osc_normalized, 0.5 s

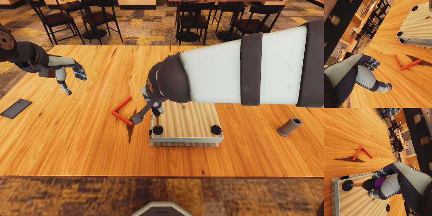R 431 25 206, 9 -18 -98, 83 56 -3, 24, tips 7 11 104, 19 47 106, 4 47 107, -11 40 102. L 475 270 261, 1 0 -100, -97 26 -1, 58, tips 13 -4 105, 18 -74 105, 4 -75 105, -10 -75 102. Base. Head 0 50. Camera 131 1 556, 64 0 -77, 0 -100 0

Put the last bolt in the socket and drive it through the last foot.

[0.088, -0.323, 0.255, 0.000, -0.003, -0.063, 0.78, 0.000, 0.000, 0.000, 0.000, 0.000, 0.000, 0.000, 0.000, 0.000, 0.000, 0.000, 0.000, 0.001, 0.000, 0.000, 0.000, 0.000, 0.000, -0.44, 0.000, 0.000, 0.000, 0.000, 0.000, 0.000, 0.000, 0.000, 0.000, 0.000, 0.000, 0.000, 0.000, 0.000, 0.000, 0.000, 0.000]
